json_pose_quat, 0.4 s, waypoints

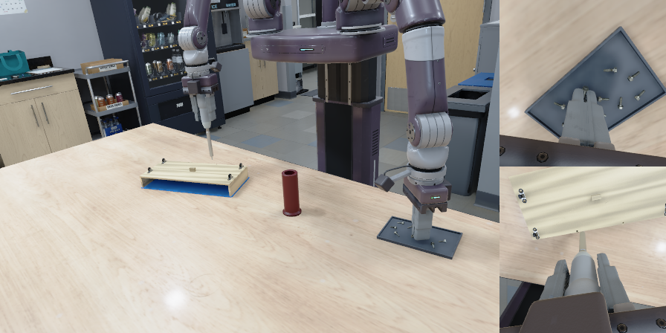R 402 -123 199, -1 0 -100, 43 -90 -1, 35. L 349 521 22, 0 0 -100, -68 -73 0, 2. Base. Camera 1031 804 487, -59 -70 -39, -73 67 -10
{"right": {"position": [0.402, -0.123, 0.199], "rotation": [0.003, -0.976, -0.218, 0.004], "gripper": 0.035}, "left": {"position": [0.349, 0.521, 0.022], "rotation": [0.001, -0.931, 0.365, 0.003], "gripper": 0.002}, "base": [0.000, 0.000, 0.000]}

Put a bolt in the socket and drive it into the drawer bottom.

{"right": {"position": [0.402, -0.123, 0.200], "gripper": 0.000}, "left": {"position": [0.352, 0.504, 0.070], "rotation": [-0.002, -0.929, 0.369, 0.002], "gripper": 0.000}}
